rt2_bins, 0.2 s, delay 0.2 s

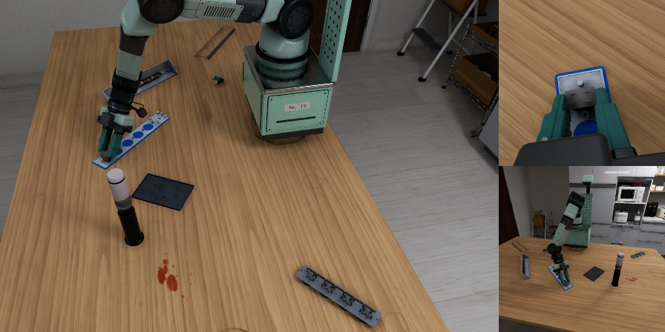R 550 43 29, 41 42 -81, 72 -70 0, 28. Camera 345 1025 859, -17 -70 -70, -98 22 2

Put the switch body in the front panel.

0 128 127 128 128 128 128 209
